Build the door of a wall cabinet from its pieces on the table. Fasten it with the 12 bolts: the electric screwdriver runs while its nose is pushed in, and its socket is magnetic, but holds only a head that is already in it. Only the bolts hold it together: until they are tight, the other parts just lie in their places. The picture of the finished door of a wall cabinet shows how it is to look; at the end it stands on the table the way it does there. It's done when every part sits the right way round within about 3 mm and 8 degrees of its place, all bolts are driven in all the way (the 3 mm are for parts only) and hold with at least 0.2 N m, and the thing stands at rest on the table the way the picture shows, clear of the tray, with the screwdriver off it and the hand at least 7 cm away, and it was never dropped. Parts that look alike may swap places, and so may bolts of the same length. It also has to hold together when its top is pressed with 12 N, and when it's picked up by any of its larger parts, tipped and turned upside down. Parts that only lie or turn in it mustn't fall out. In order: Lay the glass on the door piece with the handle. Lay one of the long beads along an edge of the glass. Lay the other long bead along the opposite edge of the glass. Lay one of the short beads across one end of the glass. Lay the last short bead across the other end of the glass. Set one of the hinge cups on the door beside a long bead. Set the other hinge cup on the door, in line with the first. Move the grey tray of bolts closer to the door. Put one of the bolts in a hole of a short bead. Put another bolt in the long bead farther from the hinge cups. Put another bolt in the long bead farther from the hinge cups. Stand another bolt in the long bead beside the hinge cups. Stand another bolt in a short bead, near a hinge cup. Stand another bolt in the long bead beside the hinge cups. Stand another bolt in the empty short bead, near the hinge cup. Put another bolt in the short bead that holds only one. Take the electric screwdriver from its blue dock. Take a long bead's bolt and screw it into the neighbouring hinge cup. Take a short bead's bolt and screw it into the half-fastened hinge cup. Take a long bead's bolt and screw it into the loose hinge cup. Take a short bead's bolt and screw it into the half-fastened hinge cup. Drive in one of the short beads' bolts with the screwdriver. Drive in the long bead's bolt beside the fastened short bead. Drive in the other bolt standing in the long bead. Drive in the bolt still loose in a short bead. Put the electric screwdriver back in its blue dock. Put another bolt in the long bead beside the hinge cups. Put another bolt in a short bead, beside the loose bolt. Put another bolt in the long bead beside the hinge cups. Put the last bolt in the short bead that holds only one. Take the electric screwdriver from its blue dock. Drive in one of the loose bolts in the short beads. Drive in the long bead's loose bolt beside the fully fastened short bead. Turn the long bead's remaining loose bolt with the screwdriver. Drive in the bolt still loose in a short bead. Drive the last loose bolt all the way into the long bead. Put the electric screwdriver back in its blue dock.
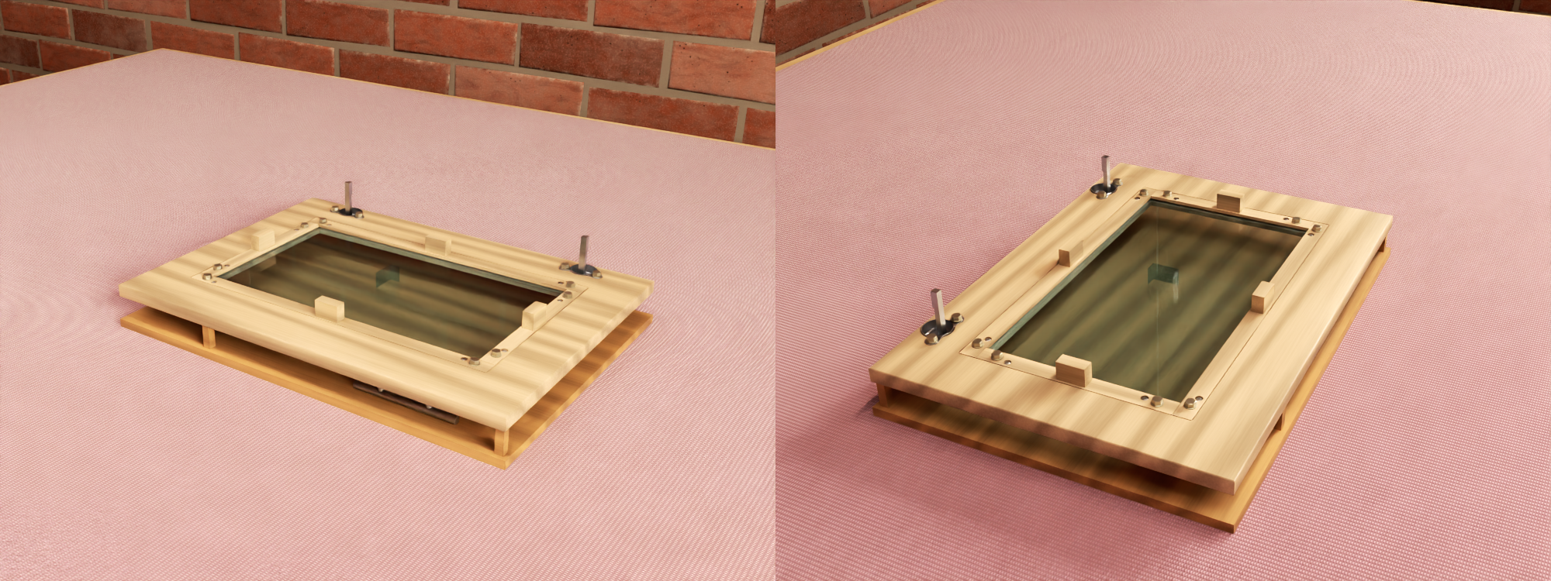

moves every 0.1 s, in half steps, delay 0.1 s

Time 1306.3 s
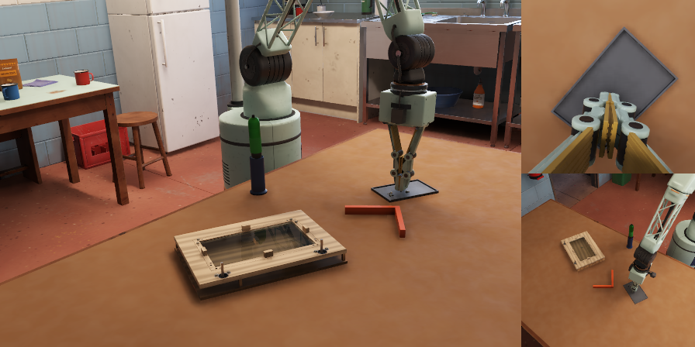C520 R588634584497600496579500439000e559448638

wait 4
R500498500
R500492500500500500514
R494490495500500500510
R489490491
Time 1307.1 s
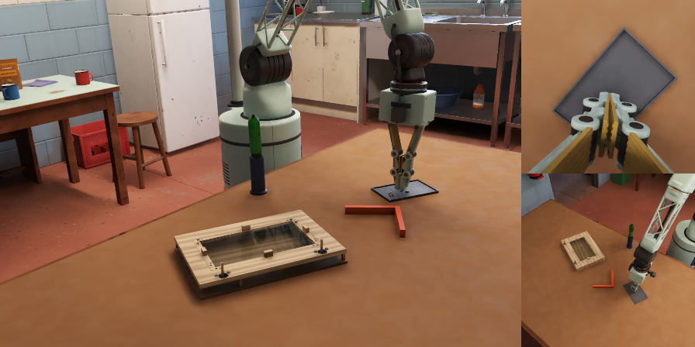C520 R588633584497600496579500439006e558447638

R488494487
R490496486
R495498489
hold
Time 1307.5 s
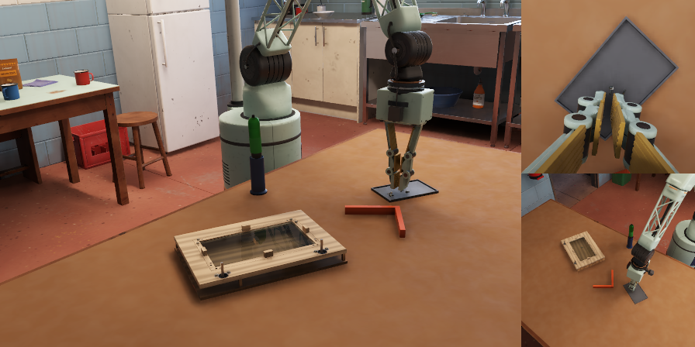C520 R586632581497600496579500439010e556447638

hold
hold
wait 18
R499498498
R499494498501500498500
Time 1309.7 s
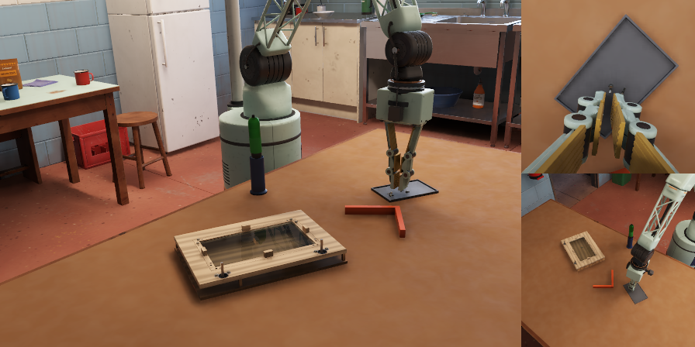C520 R586632581497600496579500439010e556447637

R498488499503498497497
R495486497507498496500
R496492495510498493504
R498502494510498491500
